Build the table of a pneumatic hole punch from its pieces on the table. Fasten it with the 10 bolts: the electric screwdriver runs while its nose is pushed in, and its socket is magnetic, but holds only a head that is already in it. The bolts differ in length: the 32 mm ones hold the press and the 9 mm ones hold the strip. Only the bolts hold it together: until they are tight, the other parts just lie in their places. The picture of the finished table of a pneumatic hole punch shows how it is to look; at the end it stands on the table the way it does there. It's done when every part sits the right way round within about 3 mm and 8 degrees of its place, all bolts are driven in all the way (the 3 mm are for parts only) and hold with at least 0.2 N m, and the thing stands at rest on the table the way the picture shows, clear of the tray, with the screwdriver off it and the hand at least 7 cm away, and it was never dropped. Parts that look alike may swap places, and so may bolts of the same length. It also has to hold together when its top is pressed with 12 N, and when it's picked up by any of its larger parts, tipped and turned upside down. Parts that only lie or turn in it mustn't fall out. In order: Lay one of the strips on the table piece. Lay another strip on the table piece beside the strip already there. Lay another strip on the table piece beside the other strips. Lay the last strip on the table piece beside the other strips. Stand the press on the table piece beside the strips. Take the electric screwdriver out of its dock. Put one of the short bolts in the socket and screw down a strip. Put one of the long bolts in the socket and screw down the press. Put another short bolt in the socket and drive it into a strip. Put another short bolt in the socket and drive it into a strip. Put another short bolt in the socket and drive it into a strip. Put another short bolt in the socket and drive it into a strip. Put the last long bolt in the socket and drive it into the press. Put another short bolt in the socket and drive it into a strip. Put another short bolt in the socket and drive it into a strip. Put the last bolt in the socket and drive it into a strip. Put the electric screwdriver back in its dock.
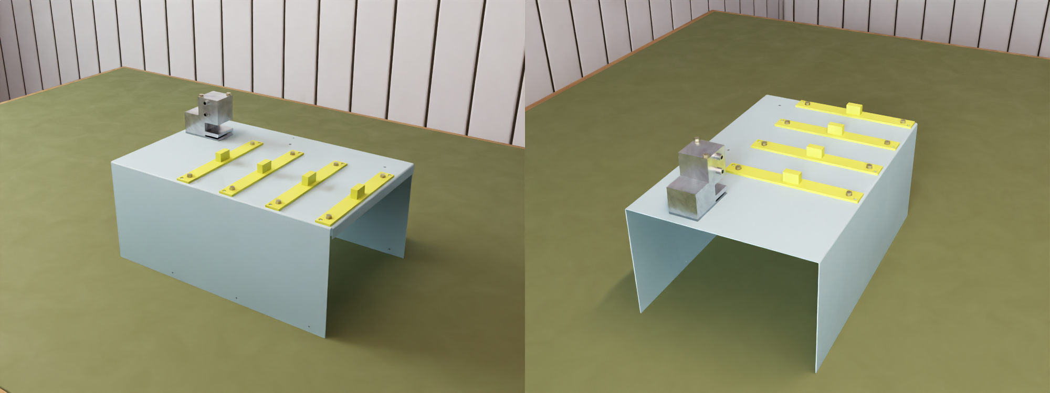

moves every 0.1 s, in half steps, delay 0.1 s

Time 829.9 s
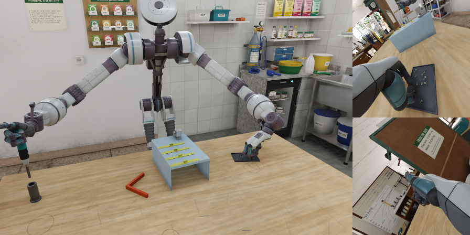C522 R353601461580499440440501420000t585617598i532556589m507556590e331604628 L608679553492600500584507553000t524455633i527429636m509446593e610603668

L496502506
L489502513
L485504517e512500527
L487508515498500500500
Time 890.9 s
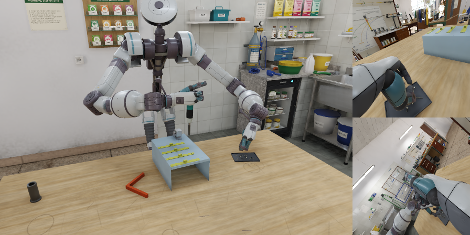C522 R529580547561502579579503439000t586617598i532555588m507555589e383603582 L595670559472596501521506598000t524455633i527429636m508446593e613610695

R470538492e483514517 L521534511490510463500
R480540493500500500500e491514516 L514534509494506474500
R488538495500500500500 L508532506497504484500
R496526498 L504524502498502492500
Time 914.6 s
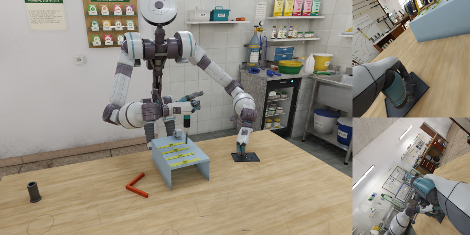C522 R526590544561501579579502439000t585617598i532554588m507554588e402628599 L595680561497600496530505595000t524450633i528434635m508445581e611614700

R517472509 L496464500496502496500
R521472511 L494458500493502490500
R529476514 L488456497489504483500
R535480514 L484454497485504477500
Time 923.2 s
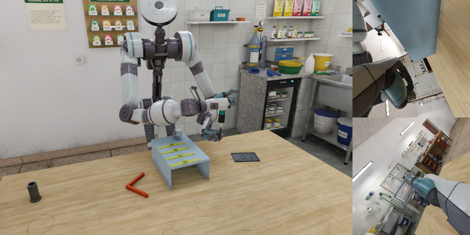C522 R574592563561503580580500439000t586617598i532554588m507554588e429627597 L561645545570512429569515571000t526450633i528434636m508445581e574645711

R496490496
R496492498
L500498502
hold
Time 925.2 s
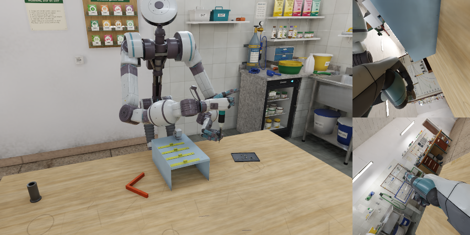C522 R573592563561503580580500439000t586617598i532554588m507554588e429628597 L561645545570512429569515571000t526450634i528434636m508445581e574645711

hold
Lt499496498
R498502500
R498498498
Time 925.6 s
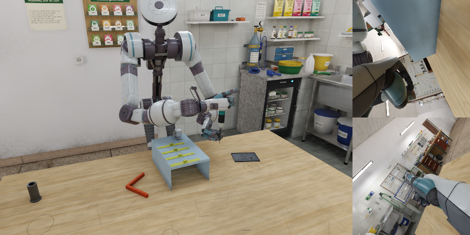C522 R573593563561503580580501439000t586617598i532554588m507554588e429628597 L561644545570512429569515571000t526450634i528436634m508445581e574645711

R496492496
R496490496
R498490496
R498492498
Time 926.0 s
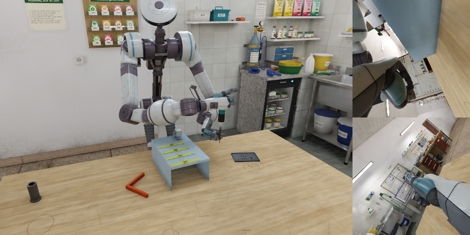C522 R573591563561502580580501439000t586617598i532554588m507554588e429627596 L561644545570512429569515571000t525449634i528436634m508445581e574645711

R500494498
hold
hold
hold
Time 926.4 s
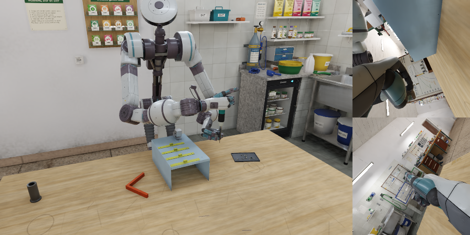C522 R573590562561501580579501439000t586617598i532554588m507553588e430628597 L561644545570512429569515571000t525449634i528436634m508445581e574645711

hold
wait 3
Lt501497498i500501500
Lm500500501
L498502500m500500502
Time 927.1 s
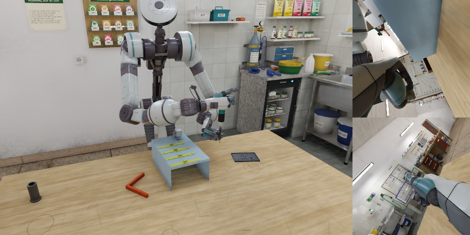C522 R573590562561500579579501439000t586617598i532554588m507553588e430628597 L561644545570512429569515571000t524449633i528436634m508445581e574645711

L498508500t501498499i500500501m500500503
L498514500m500501503
L500516502m500501503
L500512502
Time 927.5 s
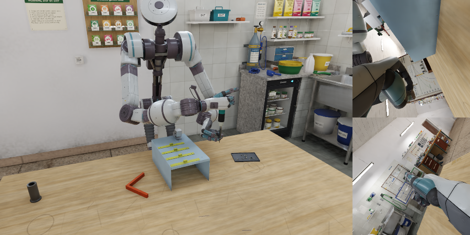C522 R573590562561501580579501439000t586617598i532554588m507553588e430628597 L561645545570512429569515571000t524449634i528436635m508445584e573645711

L500508500t501498499i500501499m500500502
hold
hold
Lm500500501
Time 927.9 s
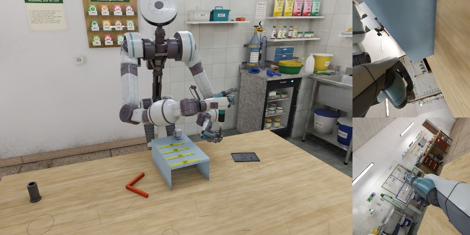C522 R573590562561500580580501439000t586617598i532554588m507553588e430628597 L561647545570512429569515571000t524449634i528434636m508446586e572646712

hold
hold
hold
hold
Lm500500501
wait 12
Lt500499499
hold
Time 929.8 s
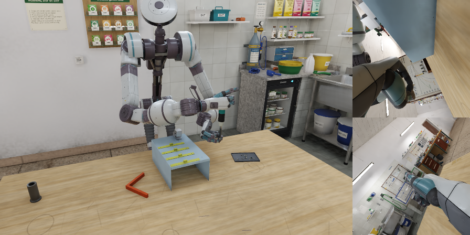C522 R573590562561501580580501439000t586617598i532554588m507553588e430628597 L561647545570512429569515571000t524450634i528434636m509446588e572646712

hold
hold
Lt501498499
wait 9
L502502500t500499500i500501500
Lt500499500i500501500
Lt500501500i500499500
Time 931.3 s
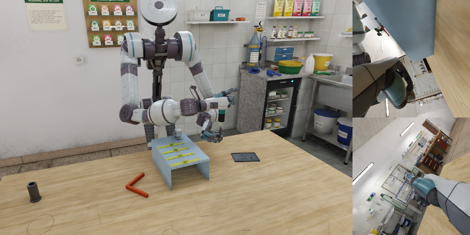C522 R573590562561501580580501439000t586617598i532554588m507553588e430628597 L561647545570512429569515571000t524450634i528434635m509446588e572646712

hold
Lt500502500i500498500
Lt500502500
Lt500505500i499495500
Li499495500m500500502
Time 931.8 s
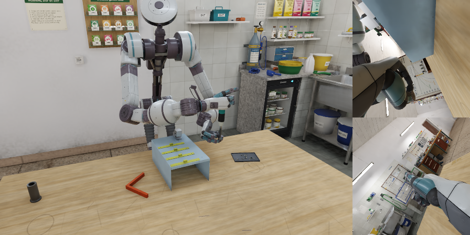C522 R573590562561501580580501439000t586617598i532554588m507553588e430628597 L561648545570512429569515571000t524452634i528432636m508446588e572646712

Lm500500503
hold
Lm500500503
R500496500
R500494502e494494494
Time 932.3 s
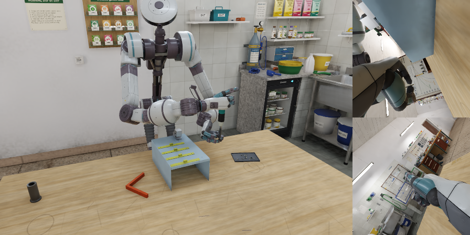C522 R573590562561501580580501439000t586617598i532554588m507553588e430627597 L561648545570512429569515571000t524456634i527428636m509446591e572646712

R500488502
R498482502
R498472500
R498462500
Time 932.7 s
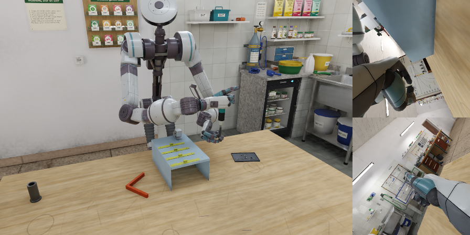C522 R573588563561501580580501439000t586617598i532554588m507553588e429627596 L561647545570512429569515571000t524456634i527427636m509446592e571646712

R500452500
R498446502
R494442502 L498498500
R490446501e487480479 L500498502500500502500
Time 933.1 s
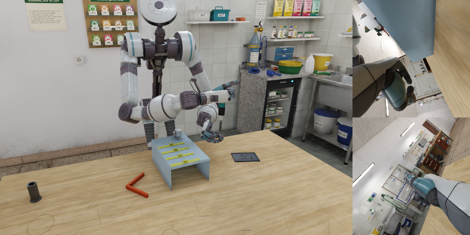C522 R573580563561501580580501439000t586617598i532554588m507553588e429624593 L561648545570512429569515571000t524456634i527427636m509446592e571646712

R482456501500502502500 L502500502500498504500
R476468503500504500500 L508504504498492508500t500499500i500501500
R468480504498504500500 L514506507497486514500
R459490508498504500500 L517510511497482522500
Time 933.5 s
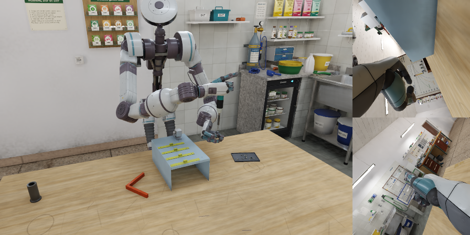C522 R570571563562501579579501438000t586617598i532554588m507553588e426621590 L562648545571514430567517572000t524456634i527428636m509446592e570647712

R455492509498506500500e450506505 L523510513494476530500e434526506
R455496509500506500500 L527514518494470536500
R455500509500506502500 L531516520494466540500
R455498509498504502500 L535516520494464542500
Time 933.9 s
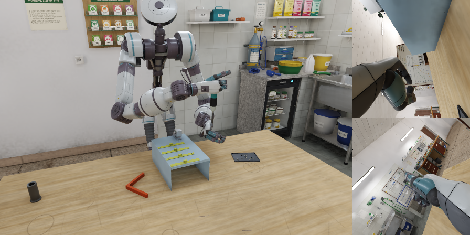C522 R562569564565500576576501435000t586617598i532554588m507553588e417623591 L567651549576527441551531580000t524455634i527428636m509446592e557652714

R455496509498504500500 L537518520494464542500e415522489
R455496507500504500500 L539516520494464542500e449512485
R455498507500506500500 L539516520494464542500e487502481
R455500507498506502500 L541514518492464542500e513496479
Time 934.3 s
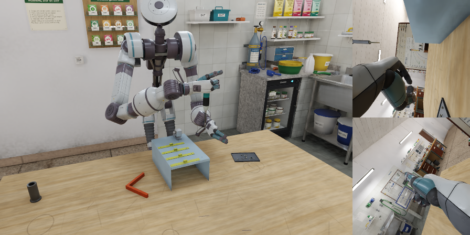C522 R553569566568500574574501432000t586617598i532554588m507553588e408625593 L574655553578547458519545587000t524455634i527428636m509446592e543656712

R455500509498504502500 L541518520494464542500e519496477
R453498507498504502500 L541518520494464542500e512498475
R453498507500504500500 L541516520494464542500e510496475
R455500507500504500500 L541514520494464542500e512496475
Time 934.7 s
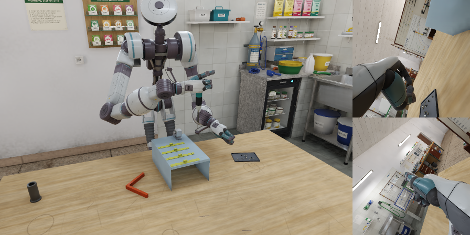C522 R544569567571500571571501429000t586617598i532554588m507553588e398626596 L583660558569567473484550585000t524455634i527428636m509446592e546655709

R455500509498504500500 L543516523494464542500e518494475
R455498507498506502500 L545520525496464542500e504498474
R455498507498506502500 L545518521494464542500e510496475
R453498509500504500500 L543518521494466542500e514494475
